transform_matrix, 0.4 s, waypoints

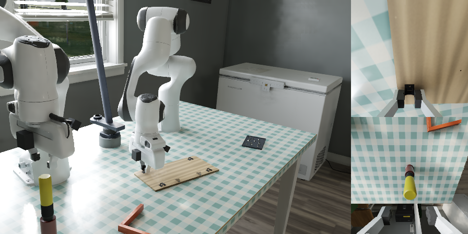R 400 -597 262, 1 0 -100, 100 0 1, 54. L 308 -111 25, 1 -3 -100, 96 -29 2, 15. Camera 1085 -1031 635, -55 78 -31, 81 59 5
right matrix: -0.003 1.000 0.005 0.400 1.000 0.003 0.002 -0.597 0.002 0.005 -1.000 0.262; gripper: 0.054
left matrix: 0.295 0.956 0.010 0.308 0.955 -0.294 -0.030 -0.111 -0.026 0.018 -1.000 0.025; gripper: 0.015

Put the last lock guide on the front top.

right matrix: -0.003 1.000 0.005 0.400 1.000 0.003 0.002 -0.597 0.002 0.005 -1.000 0.260
left gripper: 0.025
